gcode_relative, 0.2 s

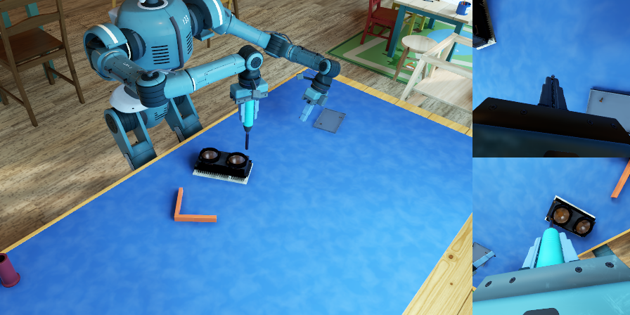R 465 9 228, 1 0 -100, -37 -93 0, 34. L 492 301 88, -14 -39 -91, -10 92 -38, 2. Base. Camera 1230 -883 1056, -51 56 -65, 73 68 2

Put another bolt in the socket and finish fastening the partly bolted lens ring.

T1 G91 G1 X0.0 Y0.0 Z0.0 A0.0 B0.0 C0.0 S0.0
T2 G91 G1 X-13.9 Y-31.3 Z3.6 A-4.1 B5.4 C6.4 S3.3
